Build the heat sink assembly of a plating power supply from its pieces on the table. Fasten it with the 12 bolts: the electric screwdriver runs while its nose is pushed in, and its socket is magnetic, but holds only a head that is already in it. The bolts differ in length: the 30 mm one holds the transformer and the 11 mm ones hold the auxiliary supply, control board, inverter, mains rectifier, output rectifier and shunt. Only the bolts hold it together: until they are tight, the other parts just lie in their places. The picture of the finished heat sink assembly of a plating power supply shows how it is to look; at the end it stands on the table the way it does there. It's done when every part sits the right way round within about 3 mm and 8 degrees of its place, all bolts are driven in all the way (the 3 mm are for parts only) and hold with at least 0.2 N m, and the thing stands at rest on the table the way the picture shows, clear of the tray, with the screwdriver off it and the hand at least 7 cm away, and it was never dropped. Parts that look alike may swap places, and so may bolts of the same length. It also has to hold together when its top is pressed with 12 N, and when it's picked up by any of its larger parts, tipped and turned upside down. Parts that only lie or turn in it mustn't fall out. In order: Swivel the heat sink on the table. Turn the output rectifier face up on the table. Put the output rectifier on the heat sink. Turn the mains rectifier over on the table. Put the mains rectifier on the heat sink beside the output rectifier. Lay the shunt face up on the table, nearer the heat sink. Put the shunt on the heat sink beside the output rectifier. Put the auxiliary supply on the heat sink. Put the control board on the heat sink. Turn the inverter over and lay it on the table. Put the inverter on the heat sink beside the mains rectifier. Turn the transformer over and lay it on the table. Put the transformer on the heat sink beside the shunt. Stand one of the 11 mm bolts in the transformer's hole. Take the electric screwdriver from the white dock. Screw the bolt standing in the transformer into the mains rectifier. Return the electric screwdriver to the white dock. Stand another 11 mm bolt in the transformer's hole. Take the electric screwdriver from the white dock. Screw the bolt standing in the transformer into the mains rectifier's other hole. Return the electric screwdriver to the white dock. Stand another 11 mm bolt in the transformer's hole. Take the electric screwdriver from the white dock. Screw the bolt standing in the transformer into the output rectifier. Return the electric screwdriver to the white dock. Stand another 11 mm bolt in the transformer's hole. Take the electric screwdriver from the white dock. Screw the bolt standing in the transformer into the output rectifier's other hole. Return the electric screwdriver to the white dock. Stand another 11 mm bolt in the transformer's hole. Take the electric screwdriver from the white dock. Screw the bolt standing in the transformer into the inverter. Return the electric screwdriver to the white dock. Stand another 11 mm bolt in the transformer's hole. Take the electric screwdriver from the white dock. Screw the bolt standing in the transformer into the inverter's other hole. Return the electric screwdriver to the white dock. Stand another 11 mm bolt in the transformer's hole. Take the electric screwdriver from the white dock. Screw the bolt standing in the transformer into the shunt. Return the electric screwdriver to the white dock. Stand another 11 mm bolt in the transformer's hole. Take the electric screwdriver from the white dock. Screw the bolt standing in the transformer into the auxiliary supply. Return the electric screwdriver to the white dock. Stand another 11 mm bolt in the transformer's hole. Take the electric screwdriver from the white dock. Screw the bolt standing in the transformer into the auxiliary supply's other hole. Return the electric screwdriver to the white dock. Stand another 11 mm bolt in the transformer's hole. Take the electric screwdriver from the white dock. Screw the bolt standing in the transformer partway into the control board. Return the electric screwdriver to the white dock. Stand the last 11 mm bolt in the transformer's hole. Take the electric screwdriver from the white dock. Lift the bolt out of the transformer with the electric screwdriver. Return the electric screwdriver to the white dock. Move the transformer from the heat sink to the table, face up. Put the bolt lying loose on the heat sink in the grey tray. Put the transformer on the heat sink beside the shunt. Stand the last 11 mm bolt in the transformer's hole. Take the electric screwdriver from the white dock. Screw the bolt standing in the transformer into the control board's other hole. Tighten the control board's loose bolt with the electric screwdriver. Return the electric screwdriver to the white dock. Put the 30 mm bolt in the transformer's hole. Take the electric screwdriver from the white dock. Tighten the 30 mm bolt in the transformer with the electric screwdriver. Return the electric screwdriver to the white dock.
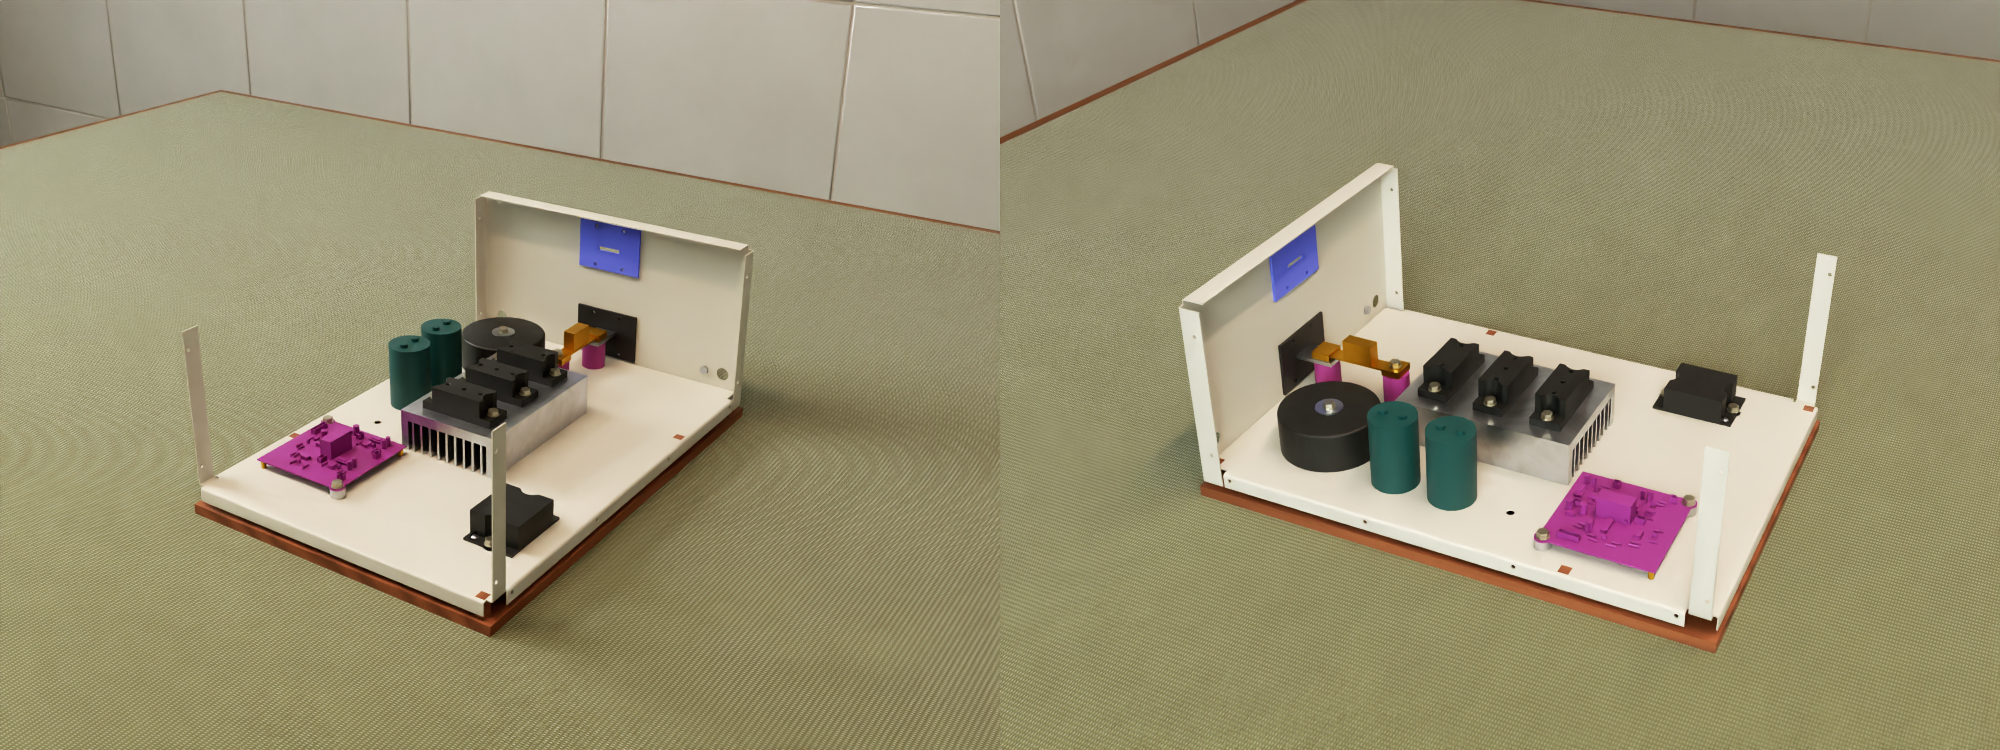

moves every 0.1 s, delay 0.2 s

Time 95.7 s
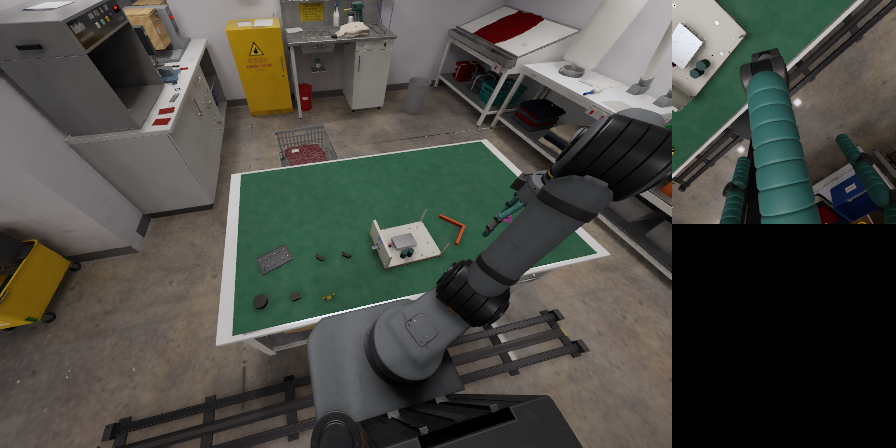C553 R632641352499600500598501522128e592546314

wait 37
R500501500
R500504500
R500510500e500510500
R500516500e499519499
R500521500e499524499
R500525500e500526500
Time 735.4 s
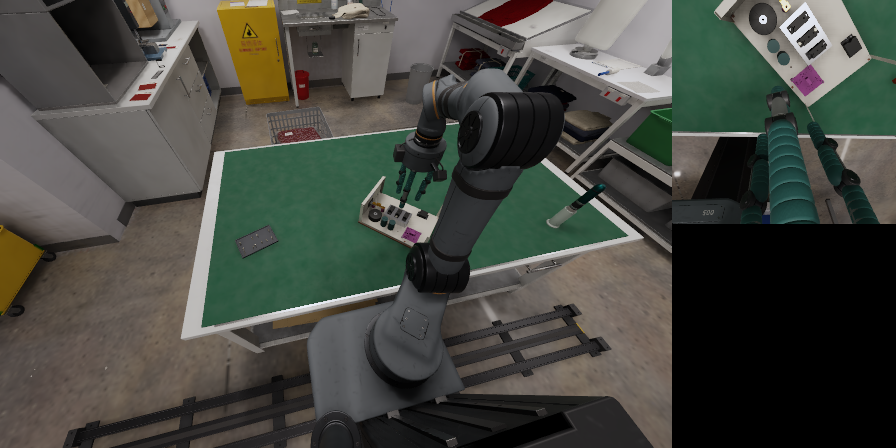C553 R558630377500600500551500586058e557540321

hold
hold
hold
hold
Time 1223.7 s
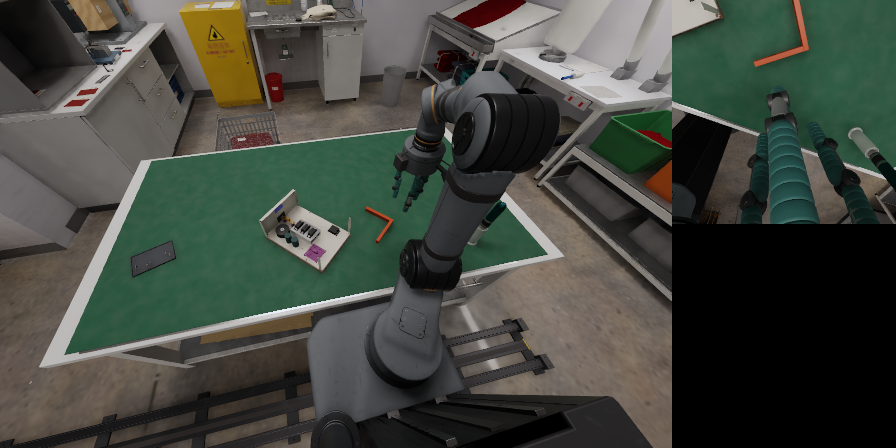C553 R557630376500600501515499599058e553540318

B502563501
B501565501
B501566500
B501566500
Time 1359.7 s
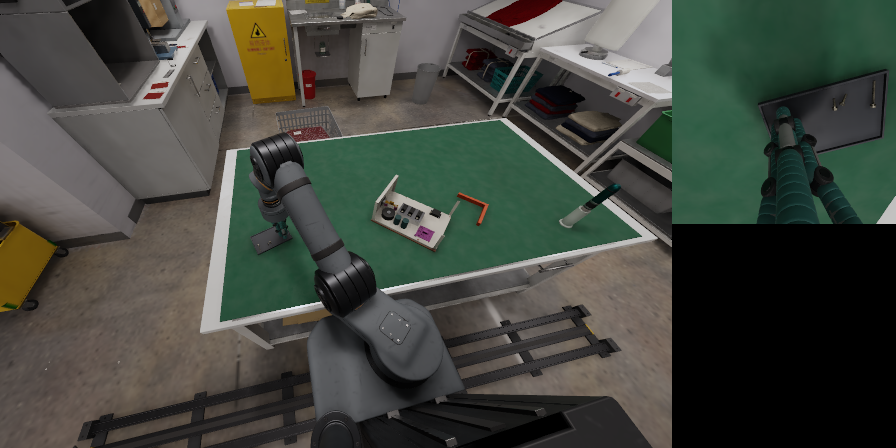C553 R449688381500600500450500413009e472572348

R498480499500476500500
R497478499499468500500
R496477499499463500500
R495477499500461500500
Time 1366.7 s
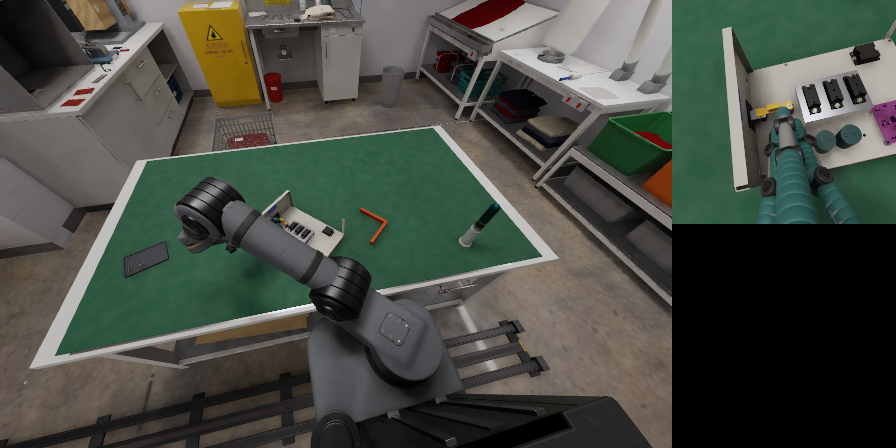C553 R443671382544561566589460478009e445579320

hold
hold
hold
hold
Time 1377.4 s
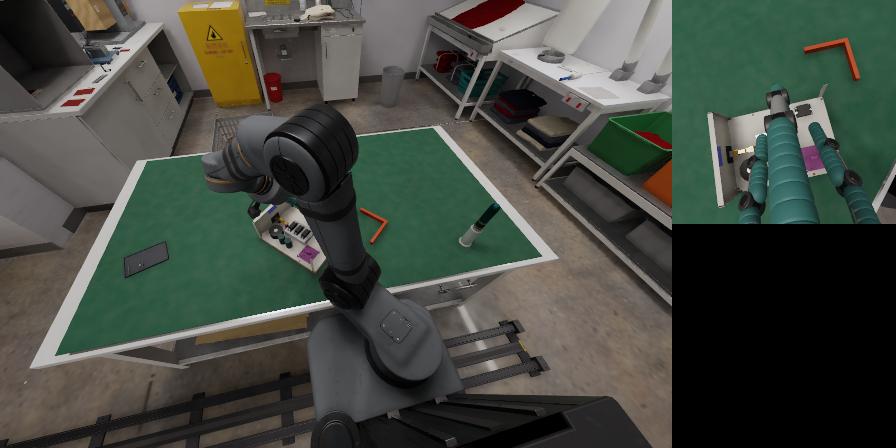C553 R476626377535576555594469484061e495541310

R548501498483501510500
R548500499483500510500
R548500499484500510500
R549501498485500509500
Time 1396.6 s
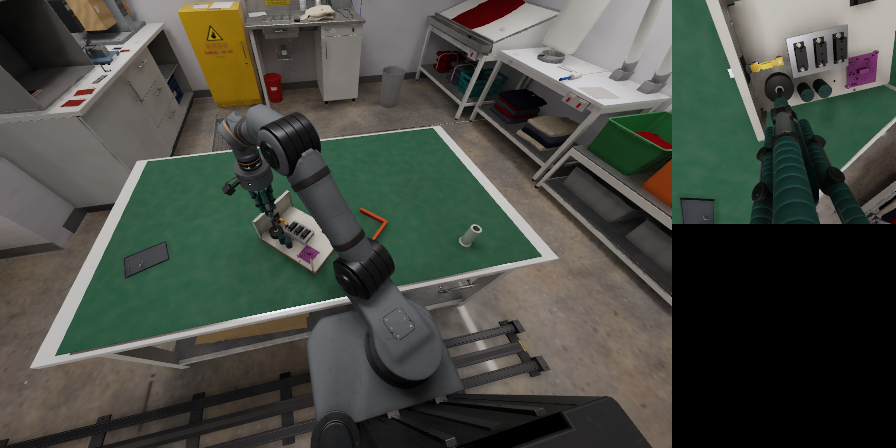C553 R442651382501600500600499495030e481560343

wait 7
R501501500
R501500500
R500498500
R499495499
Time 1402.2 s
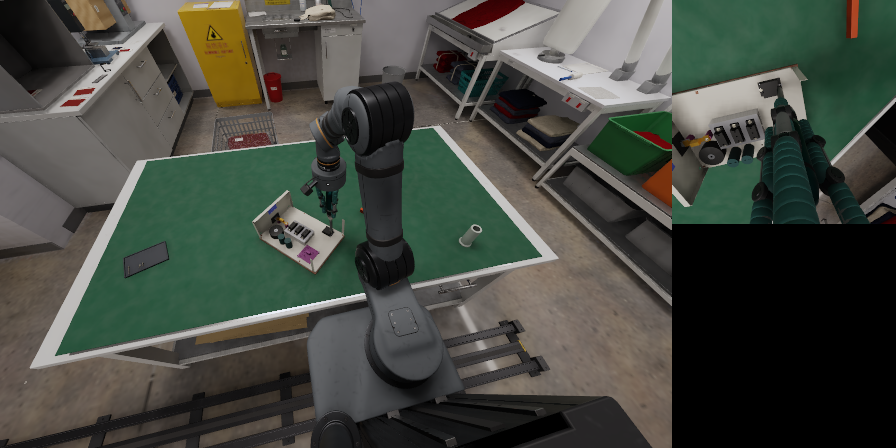C553 R497650381501600500600499495030e517544336

R502503499
R502503499
R502502500
R501501500
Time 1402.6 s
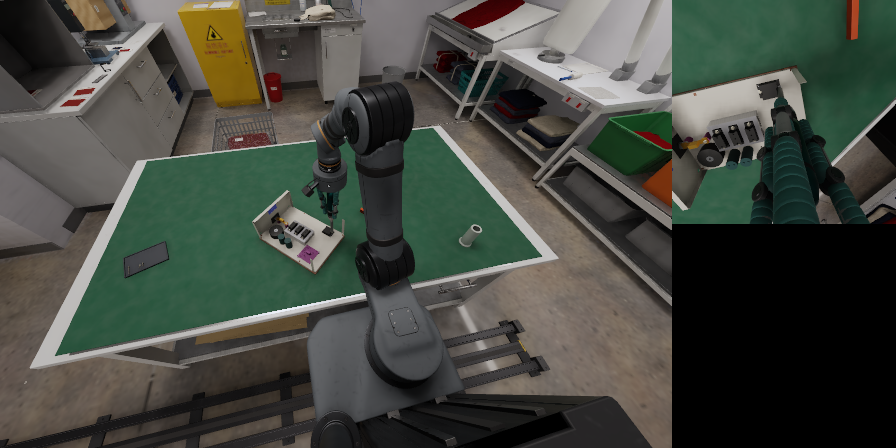C553 R498652381501600500600499495030e517544337

R500501500
hold
R500500500
R500500500
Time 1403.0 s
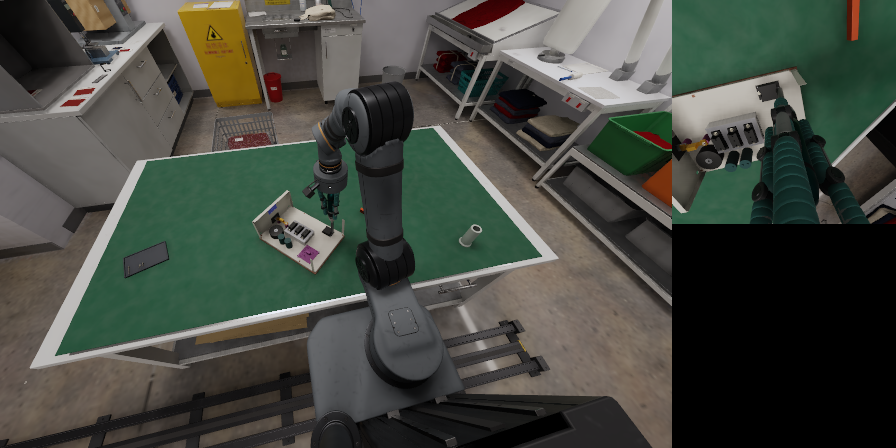C553 R498653381501600500600499495030e517545337

R500501500
hold
R500500500
R500500499
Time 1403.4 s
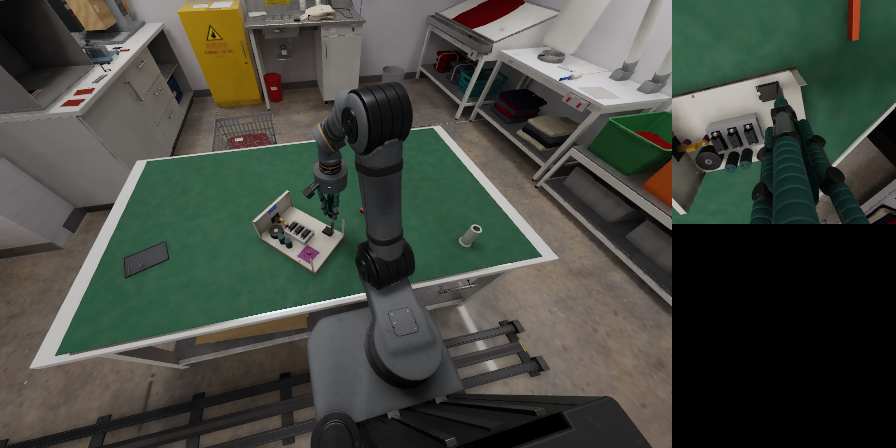C553 R498653381501600500600499495030e517545337

R500501499
R500501500
R500499500
hold
hold
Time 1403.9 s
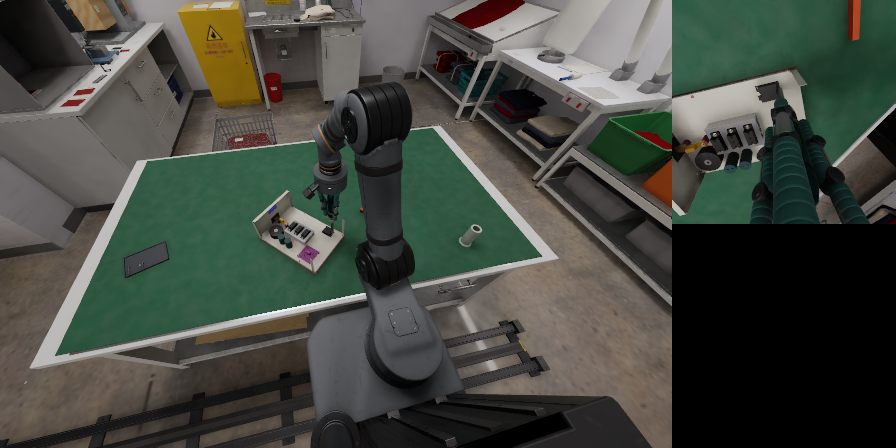C553 R498654381501600500600499495030e517545338

hold
hold
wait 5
R500497500
R500496500
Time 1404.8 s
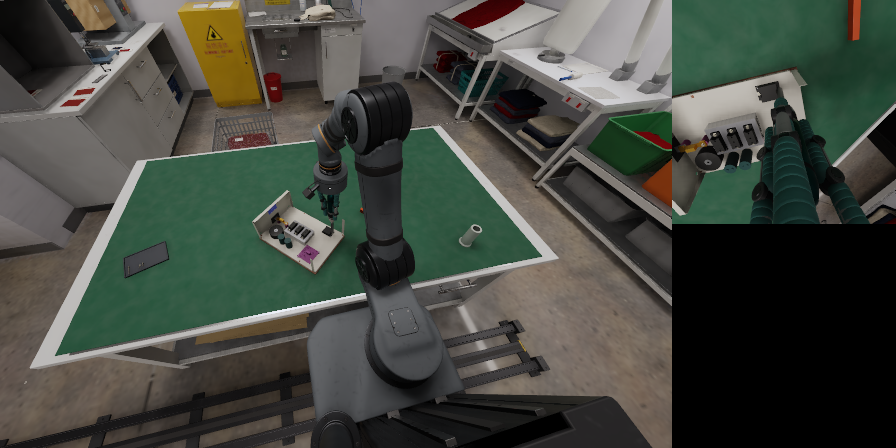C553 R498654381501600500600499495030e517545338

R499497500
R498498500
hold
hold
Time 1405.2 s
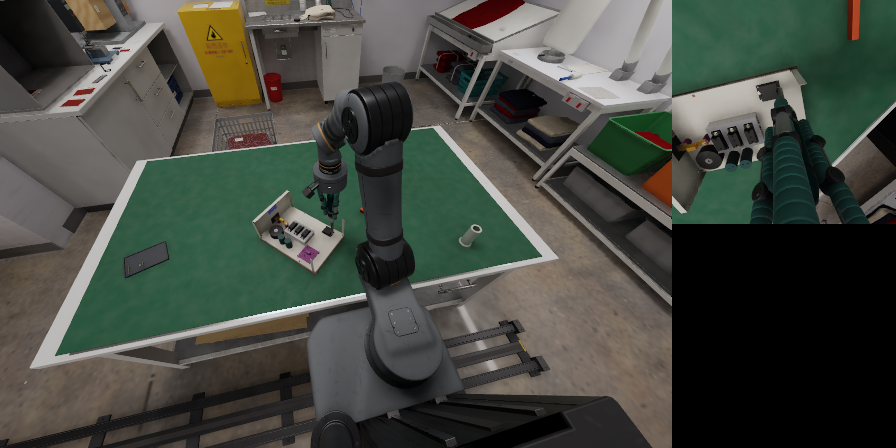C553 R498653381501600500600499495030e517545337

hold
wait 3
R500500500
R500501500
hold
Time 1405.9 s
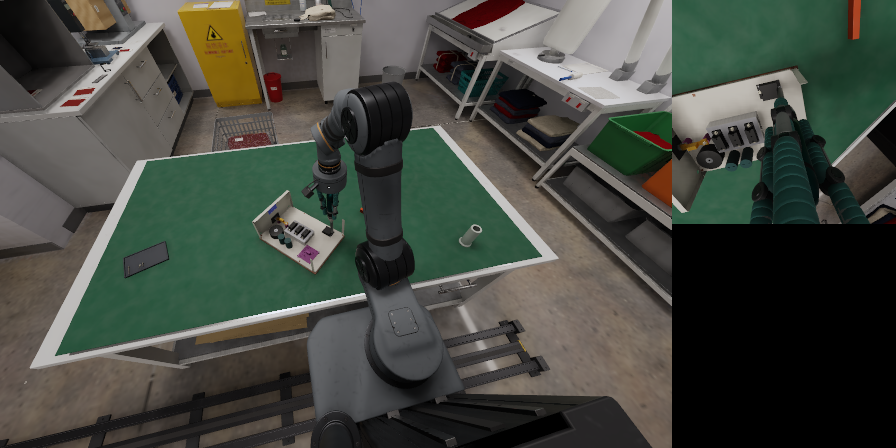C553 R498653381501600500600499495030e517545337

R500500499
R500501499
hold
R500500500
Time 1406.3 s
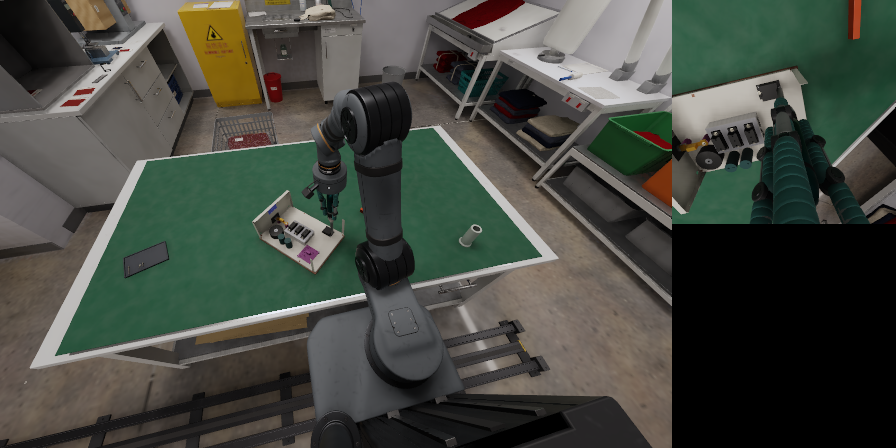C553 R498654381501600500600499495030e517545337

R500500500
R500500500
R500500500
R500501500
hold
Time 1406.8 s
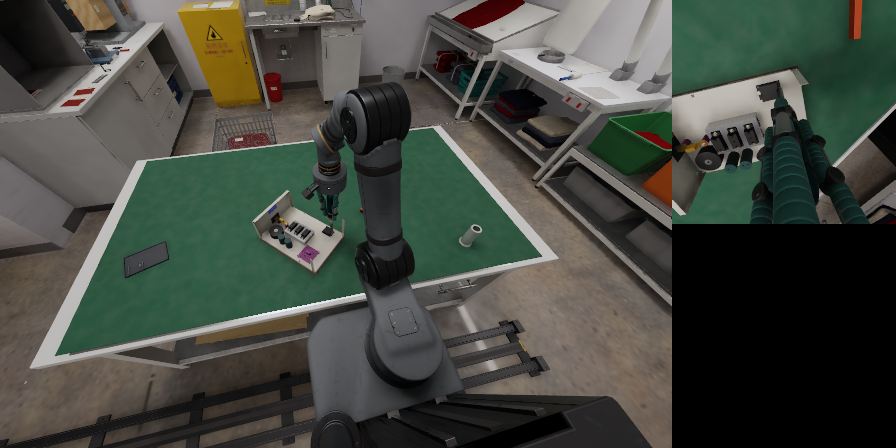C553 R498654381501600500600499495030e517545338

R500501500
hold
R500500500
R500500500
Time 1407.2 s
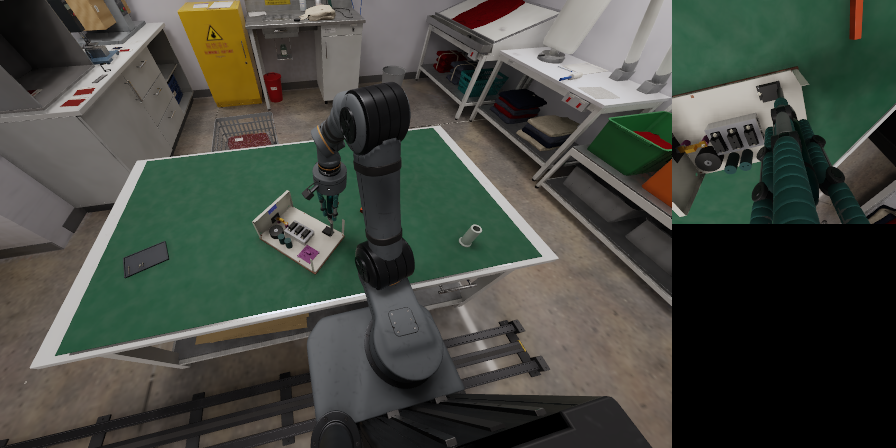C553 R498655381501600500600499495030e516545338

R500501500
hold
R500499500
hold
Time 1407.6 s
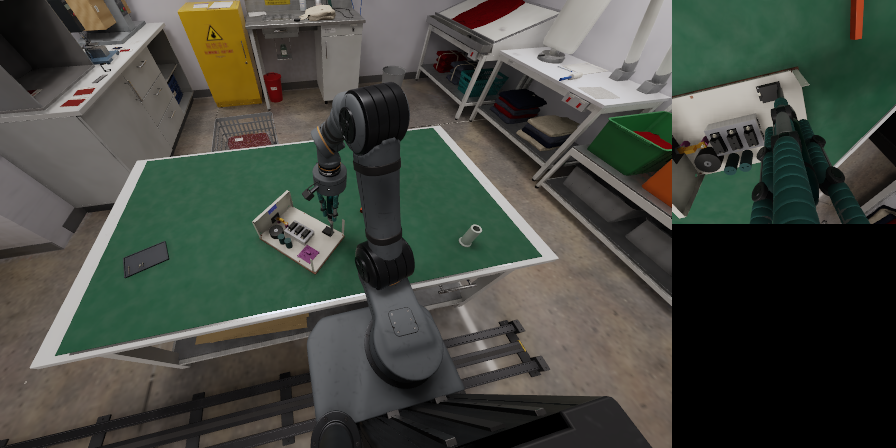C553 R498655381501600500600499495030e516545339

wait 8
R500500499
hold
R501500500
hold
R500500501
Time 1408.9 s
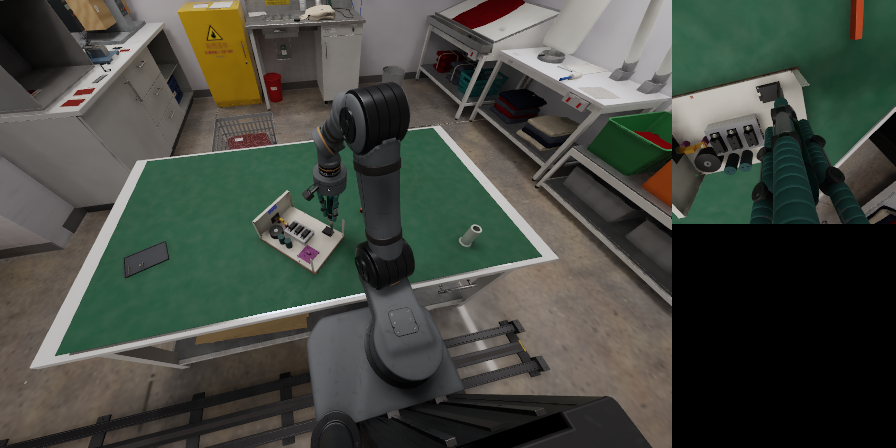C553 R498655381501600500600499495030e516545338

R499500500
R498500500
R499500499
R500500499
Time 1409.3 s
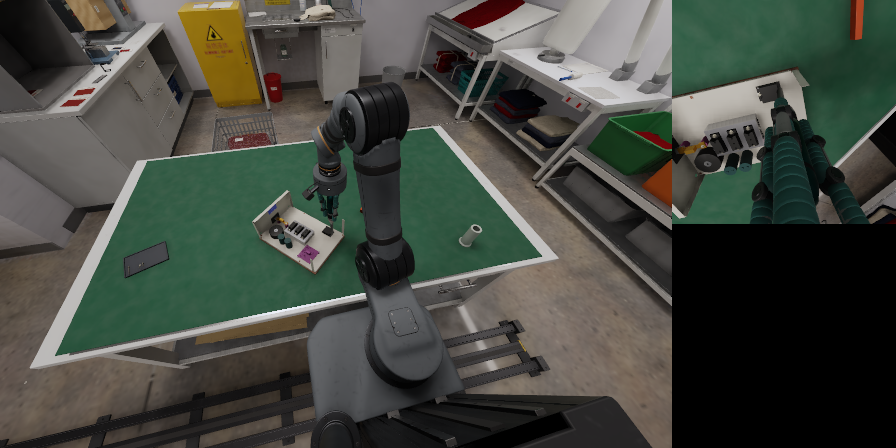C553 R498655381501600500600499495030e516545339

hold
R501499501
hold
R500499501
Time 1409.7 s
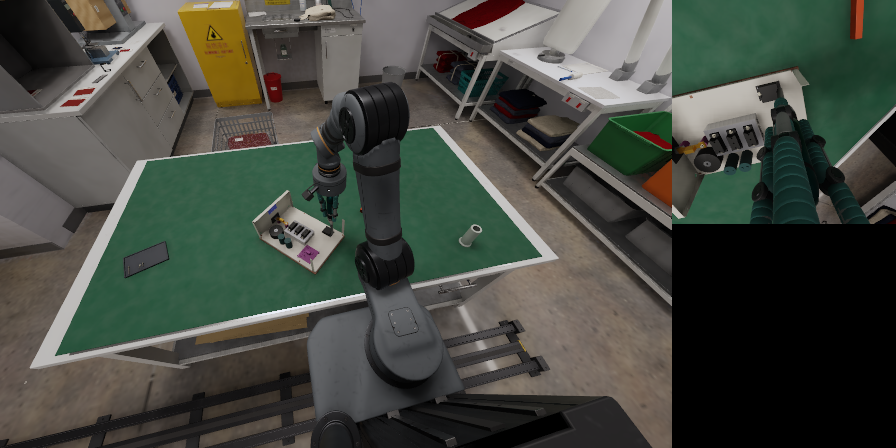C553 R498655381501600500600499495030e516545338

hold
R499499500
hold
R500500499
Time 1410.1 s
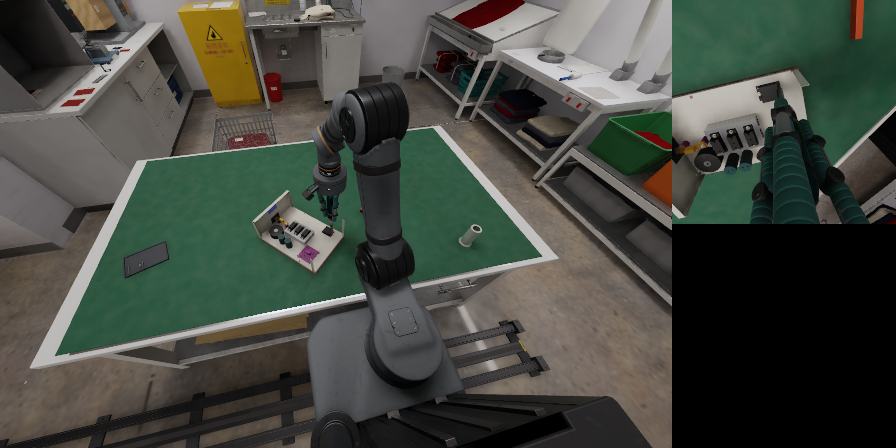C553 R498655381501600500600499495030e516545339

hold
R501500500
R501500501
R500500501
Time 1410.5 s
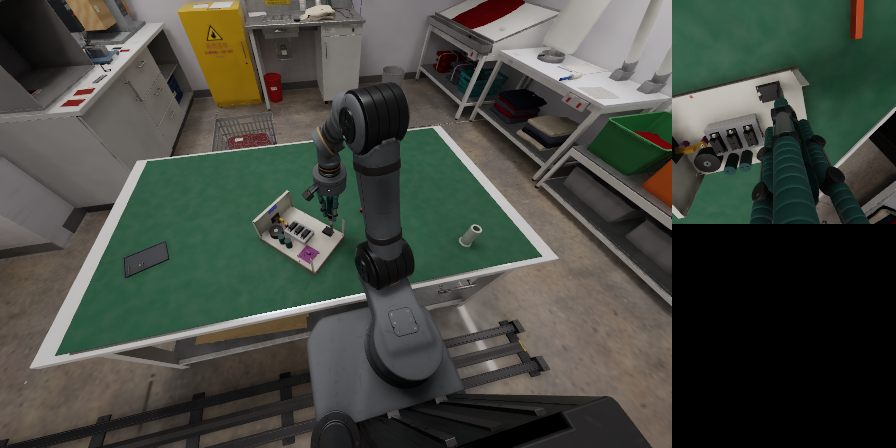C553 R498655381501600500600499495030e516545338

hold
R499500500
hold
R500500500
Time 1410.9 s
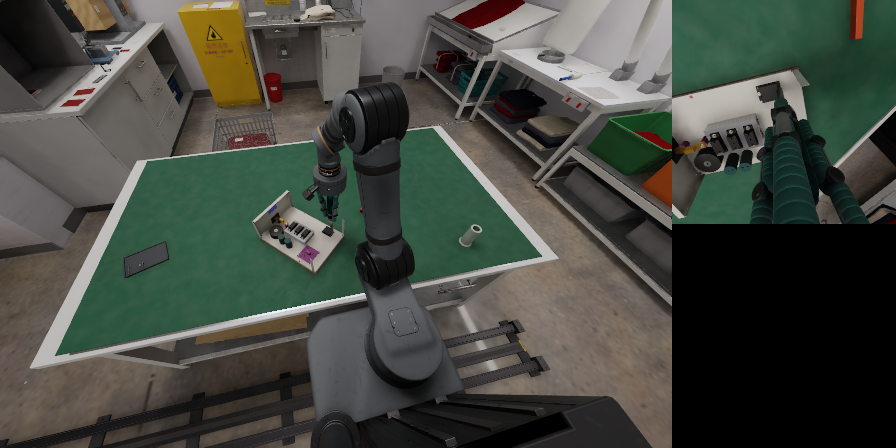C553 R498655381501600500600499495030e516545339

hold
hold
hold
hold
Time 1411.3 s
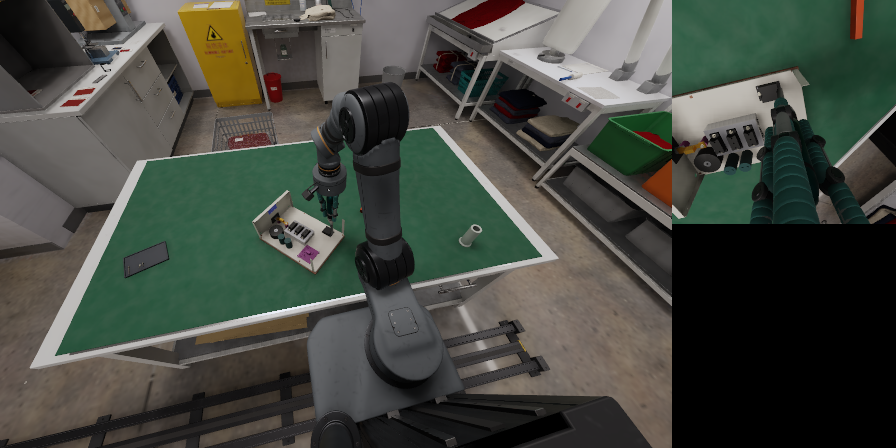C553 R498655381501600500600499495030e516545339

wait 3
R500501500
R500502500
R500503500
R500503500
hold
R500503500
hold
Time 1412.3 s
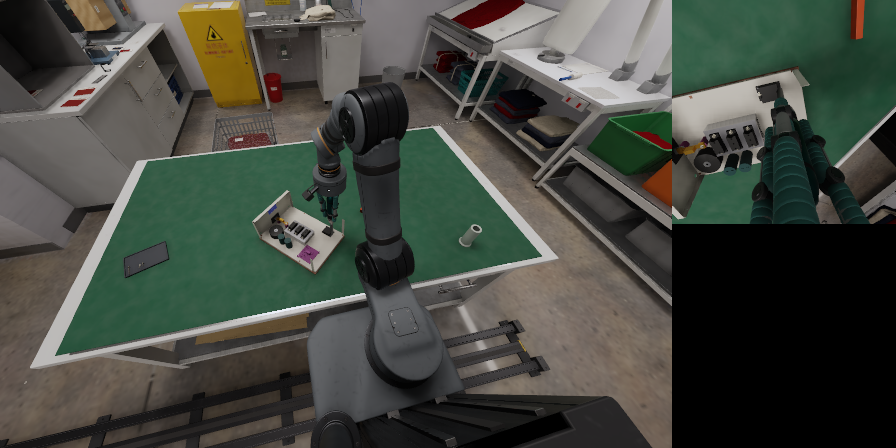C553 R498656381501600500600499495030e516545339

hold
R500503500
hold
hold
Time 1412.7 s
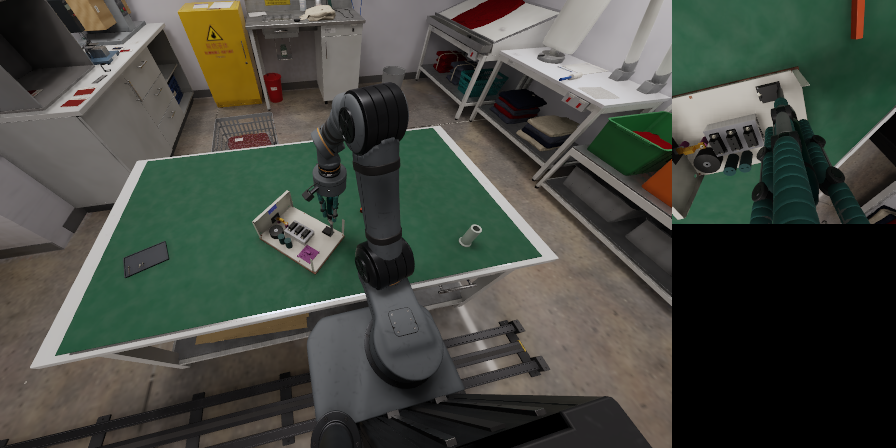C553 R498656381501600500600499495030e516546339

R500503500
hold
R500503500
R500503500
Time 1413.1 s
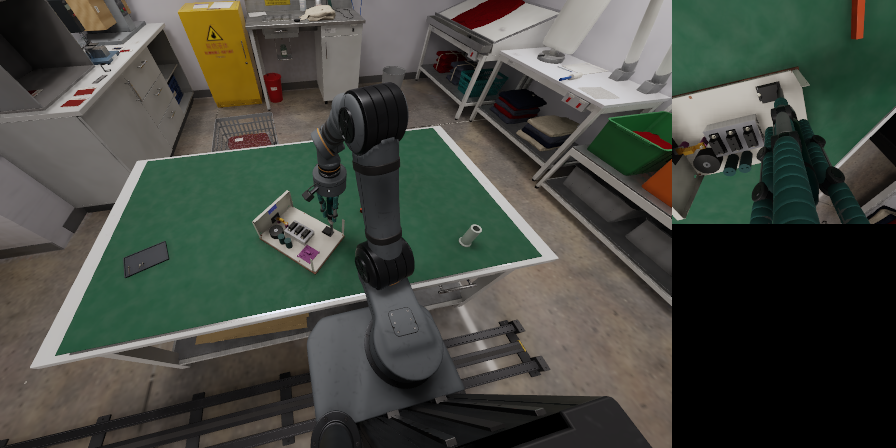C553 R498656381501600500600499495030e516546339

hold
R500503500
R500504500
hold
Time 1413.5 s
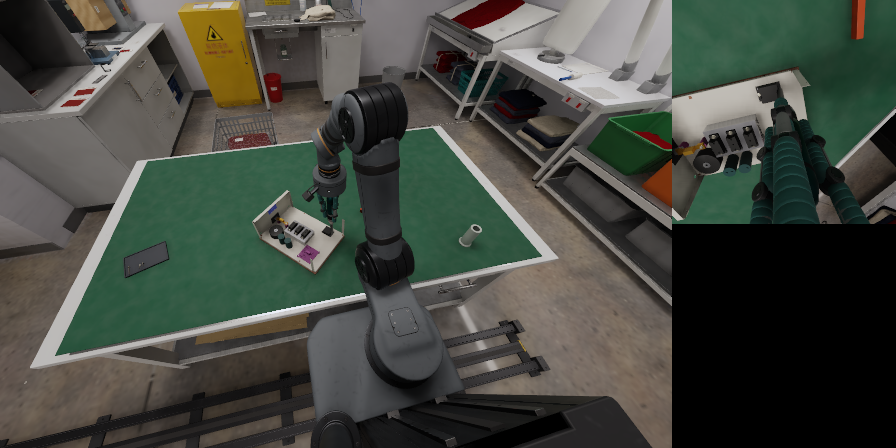C553 R498656381501600500600499495030e516546339

hold
hold
hold
hold
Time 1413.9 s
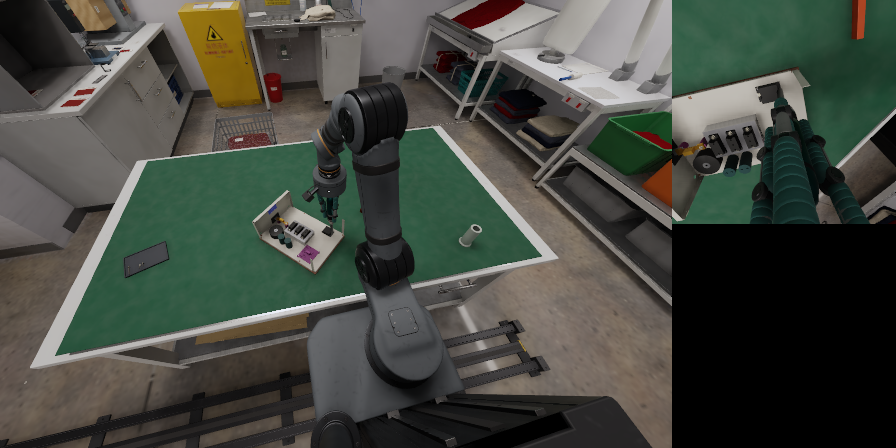C553 R498657381501600500600499495030e516546339

R500503500
hold
R500503500
hold
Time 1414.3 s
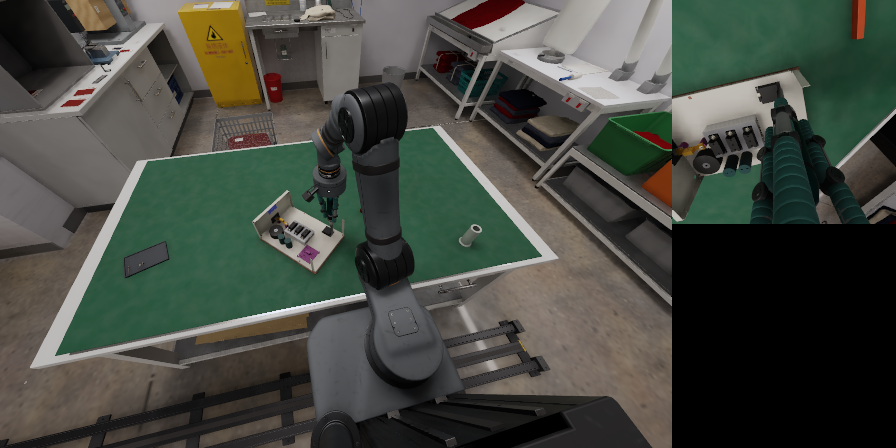C553 R498657381501600500600499495030e516546339

R500504500
hold
hold
hold
